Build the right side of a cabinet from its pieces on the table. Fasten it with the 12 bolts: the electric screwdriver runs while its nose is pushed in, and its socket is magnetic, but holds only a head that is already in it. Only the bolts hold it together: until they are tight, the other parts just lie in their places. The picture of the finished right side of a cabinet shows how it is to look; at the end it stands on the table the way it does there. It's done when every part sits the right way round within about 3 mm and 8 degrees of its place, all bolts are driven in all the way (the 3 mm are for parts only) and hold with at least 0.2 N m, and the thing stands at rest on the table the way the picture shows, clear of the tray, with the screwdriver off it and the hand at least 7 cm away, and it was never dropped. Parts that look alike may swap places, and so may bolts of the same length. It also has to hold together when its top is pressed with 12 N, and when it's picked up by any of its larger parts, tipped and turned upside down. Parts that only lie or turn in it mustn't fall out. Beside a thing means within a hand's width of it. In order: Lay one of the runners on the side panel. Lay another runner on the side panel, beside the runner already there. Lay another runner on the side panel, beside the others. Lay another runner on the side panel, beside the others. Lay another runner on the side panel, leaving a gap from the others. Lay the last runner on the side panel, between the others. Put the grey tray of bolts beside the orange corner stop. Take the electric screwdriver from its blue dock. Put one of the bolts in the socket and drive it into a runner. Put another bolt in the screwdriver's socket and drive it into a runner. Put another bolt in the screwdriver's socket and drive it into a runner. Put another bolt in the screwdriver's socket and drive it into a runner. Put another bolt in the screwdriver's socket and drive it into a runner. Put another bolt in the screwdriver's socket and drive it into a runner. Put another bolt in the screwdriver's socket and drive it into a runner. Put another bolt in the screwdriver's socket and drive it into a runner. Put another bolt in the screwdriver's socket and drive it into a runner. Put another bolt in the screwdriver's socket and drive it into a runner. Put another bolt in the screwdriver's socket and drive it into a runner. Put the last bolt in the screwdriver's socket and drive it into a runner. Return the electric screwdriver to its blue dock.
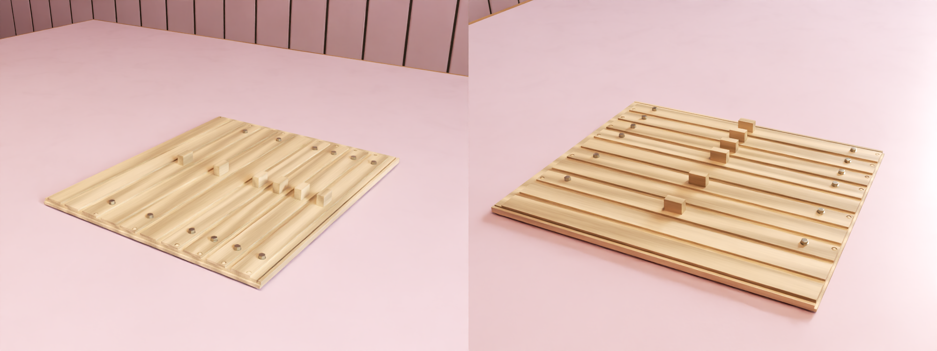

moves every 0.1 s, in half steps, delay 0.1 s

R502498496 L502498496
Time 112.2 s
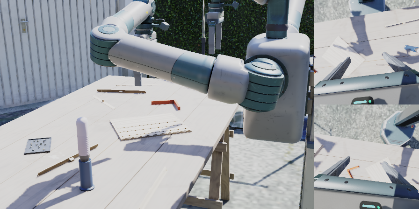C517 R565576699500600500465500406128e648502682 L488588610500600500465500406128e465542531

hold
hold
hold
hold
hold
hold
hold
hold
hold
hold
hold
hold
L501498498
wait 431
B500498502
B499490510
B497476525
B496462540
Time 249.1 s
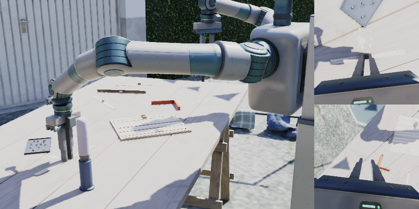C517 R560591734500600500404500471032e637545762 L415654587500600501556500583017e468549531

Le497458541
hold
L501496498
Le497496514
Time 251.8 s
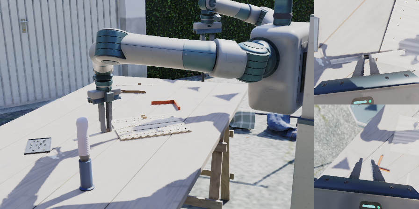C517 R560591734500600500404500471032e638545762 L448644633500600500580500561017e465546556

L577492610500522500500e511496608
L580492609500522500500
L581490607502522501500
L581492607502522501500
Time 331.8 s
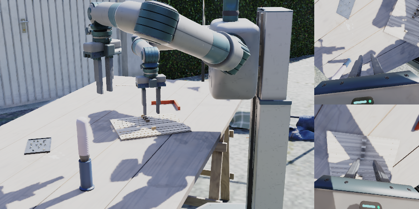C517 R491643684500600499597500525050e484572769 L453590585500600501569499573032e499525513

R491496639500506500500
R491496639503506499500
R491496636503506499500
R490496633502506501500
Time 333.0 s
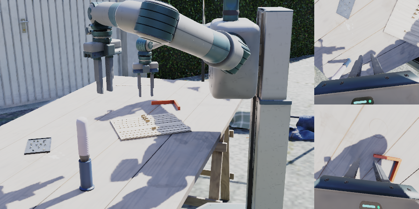C517 R484641753501600499599500515050e543565814 L453590585500600501569500573032e499524513

R488494637502506501500
R490494638502506501500
R490494638502506501500
R489494635502506501500
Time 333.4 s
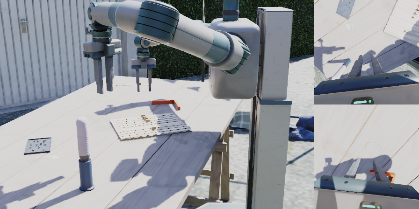C517 R481641776500600499599500512050e556564816 L453590585500600501569500573032e499524513

R489494635502506501500e525490504
R489496635502506501500
R491496636502506501500
R491498634502506501500
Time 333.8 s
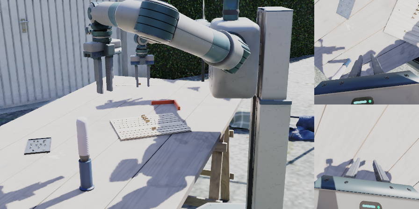C517 R479640799501600499600500509050e561562817 L453590585500600501569500573032e499524513

R490496633
R488494632504506502500
R485494633
R483494632504506502500
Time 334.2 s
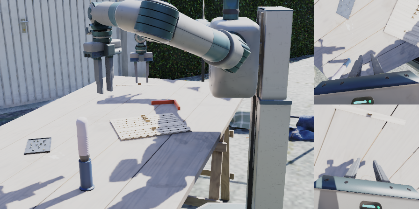C517 R477640822500600498600500506050e561562817 L453590585500600501569500573032e499524513

R486496632503506499500e445500493
R489494631503506499500
R490494624
R490496614504504502500
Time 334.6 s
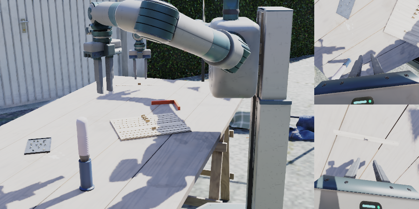C517 R474640845501600498600499502050e553563816 L453590585500600501569500573032e499524513

R491502589504504502500
R493508564
R494510535
R497510514
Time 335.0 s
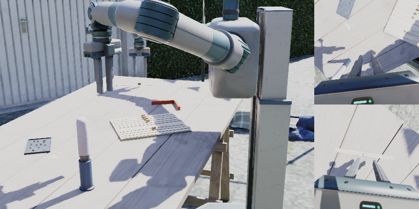C517 R473640862500600498600500500050e542564813 L453590585500600501569500573032e499524513

hold
R501502498
hold
hold
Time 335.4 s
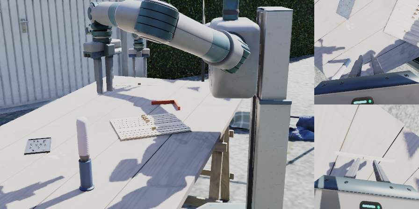C517 R472642864500600499600500500050e540565813 L453590585500600501569500573032e499524513

hold
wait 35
R501502498
R500512500
R500526500
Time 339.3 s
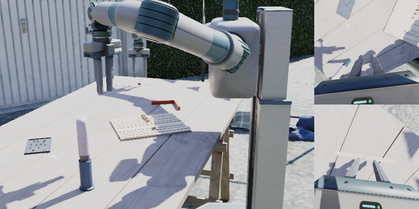C517 R472642864500600500600500500050e540565812 L453590585500600501569500573032e499524513

R497538501
R498542499500500500486
R500540500
R501532498
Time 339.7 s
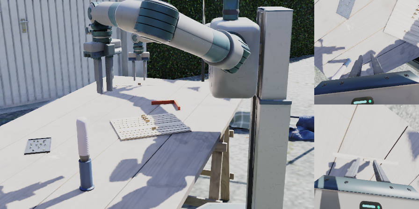C517 R472648864500600499600500500042e537568811 L453590585500600501569500573032e499524513

R504522497
R502512496
hold
R501500498
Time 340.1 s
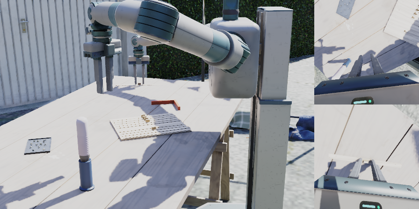C517 R472653864500600499600500500036e536570811 L453590585500600501569500573032e499524513

hold
R502498496500500500464
hold
hold
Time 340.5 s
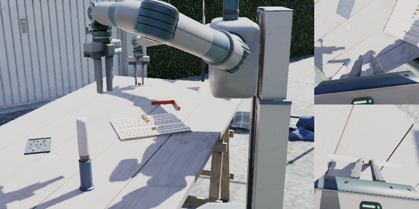C517 R471654864500600499600500500017e536571811 L453590585500600501569500573032e499524513

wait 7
R501496498
hold
hold
hold
hold
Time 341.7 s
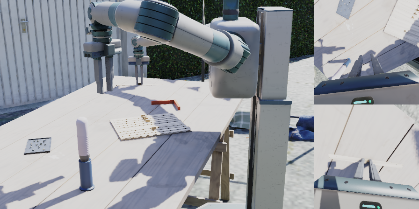C517 R471654864500600499600500500017e536571811 L453590585500600501569500573032e499524513

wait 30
R504490497
R504482497
R503468490
R504456479e524474510
R505454458500498500500
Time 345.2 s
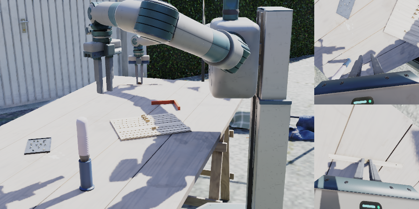C517 R472652864500600499600500500017e537570811 L453590585500600501569500573032e499524513

R508462435
R510474407500496500500
R515486385500494500500
R517492372
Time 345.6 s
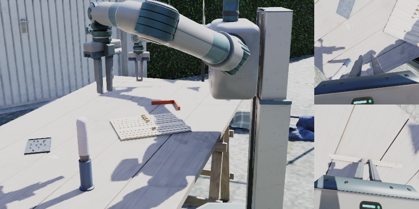C517 R472645855500600500600500501017e547565815 L453590585500600501569500573032e499525513

R516494365497494501500
R516494365496494500500
R514496364496494498500e528492503
R516496365496494498500
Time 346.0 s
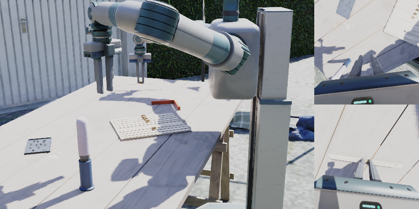C517 R475644834500600501600500505017e558564817 L453590585500600501569500573032e499525513

R514496364498494499500
R513498366
R510498367498494499500
R510496367498494499500
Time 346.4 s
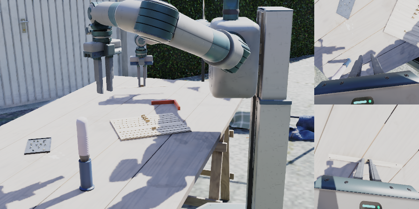C517 R477644811500600501600500508017e562563817 L453590585500600501569500573032e499524513

R509496364498494499500
R510496362498494499500
R512498363498494499500e456500494
R514496364 Le498504504
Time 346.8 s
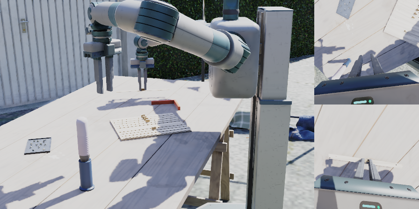C517 R479644789500600501599500511017e559564817 L453590585500600501569500573032e499524513

R514494364498494499500e441500489
R516494365498494499500 Le498506504
R513492366498494499500e424498482
R515496367498494499500 Le498508504
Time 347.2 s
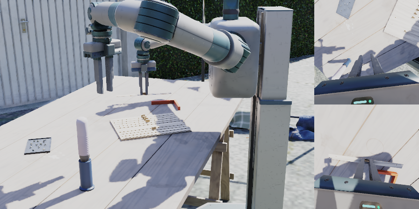C517 R481643766500600501599500514017e550565815 L453590585500600501569500573032e499523513

R513492366e403498470
R515496367498494499500
R512494368
R513498370498494499500e387508448
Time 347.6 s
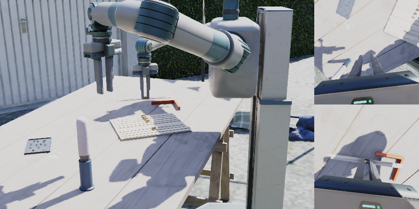C517 R484642744500600500599500517017e535566811 L453590585500600501569500573032e499523513

R515496371500494500500
R515496371500494500500
R513494370500494500500
R511496369498494499500
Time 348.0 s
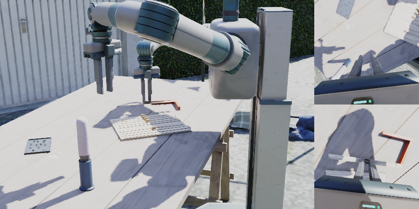C517 R486642722500600501598500521017e515567800 L453591585500600501569500573032e499524513

R511496369497494501500
R511496369497494501500
R514498368499494502500
R514500368500494500500e401510371
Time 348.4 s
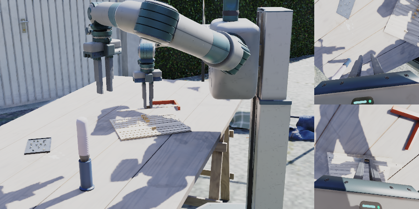C517 R488642700500600500597500524017e495570784 L453590585500600501569500573032e499524513

R513500370500494500500 Le495500502
R510504385
R511514405498496499500
R508518435
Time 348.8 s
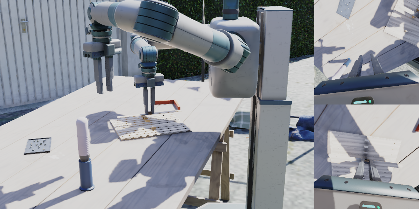C517 R490642678500600501596500527017e479572761 L453591585500600501569500573032e499524513

R508524462
R504524482
R503520495
R501512498
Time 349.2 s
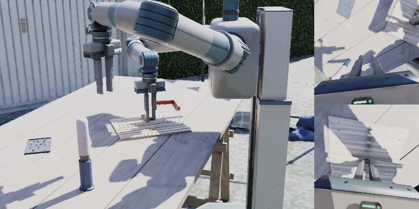C517 R491646669501600500596499528017e475576752 L453590585500600501569500573032e499524513

R502508501
hold
hold
hold
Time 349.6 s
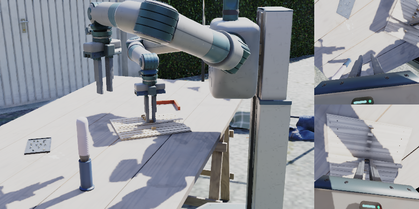C517 R491648668501600500596500528017e476577751 L453590585500600501569500573032e499524513

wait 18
R502500501
R500502500
R500506500
R500510500
R502512501
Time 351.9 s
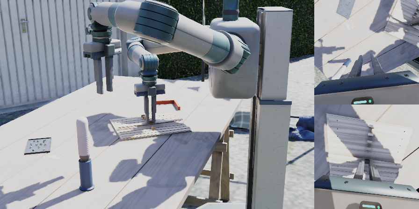C517 R491649668501600500596499528017e476578751 L453590585500600501569500573032e499524513

R502514501
R502512501
R502510501
R503508499
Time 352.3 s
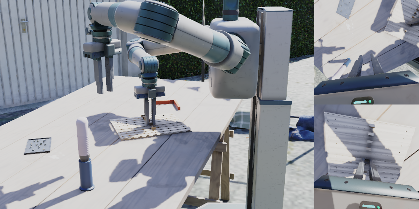C517 R491651668501600500596499528017e476579751 L453590585500600501569500573032e499524513

R504506500
hold
hold
R504504502
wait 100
R504504502500500500515
hold
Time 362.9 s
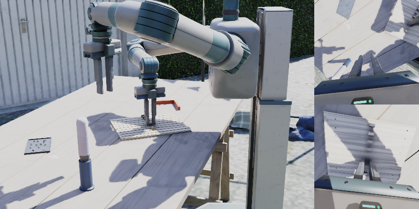C517 R491652668500600500596500528017e476580751 L453590585500600501569500573032e499524513

hold
hold
R503496499
R503488499
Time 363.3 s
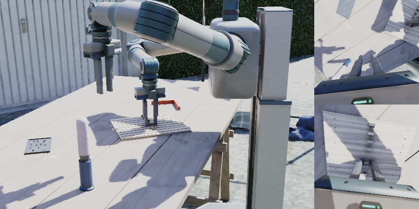C517 R491652668500600500596500528032e476580751 L453590585500600501569500573032e499524513

R503476499
R502462501
R502450501
R501440503
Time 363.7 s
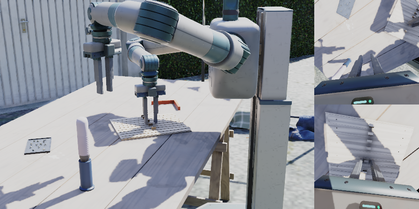C517 R491648668500600500596500528032e476578751 L453590585500600501569500573032e499524513

R501440503
R502446501
R502462501
R502478501
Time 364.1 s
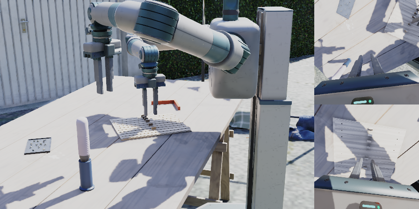C517 R491639668500600500596500528032e475572751 L453590585500600501569500573032e499524513

hold
hold
hold
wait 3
B502503506
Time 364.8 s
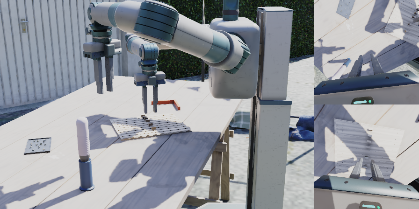C517 R491637668500600500596500528032e474570751 L453590585500600501569500573032e499524513

B506509520
B511518538
B515525553
B517529561
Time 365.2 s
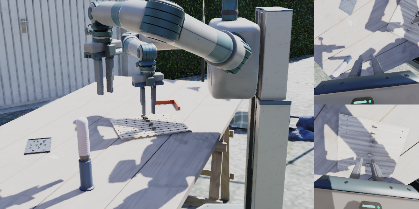C517 R488637661500600499594500533032e467570742 L455590576500600500565500576032e504524505

B517528561
B515524552
B510516536
B504507517
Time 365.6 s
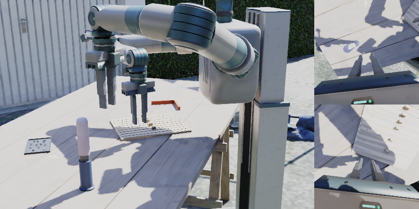C517 R480637631500600500588499548032e446570709 L461591542500600501551499586032e522524483

hold
hold
hold
hold
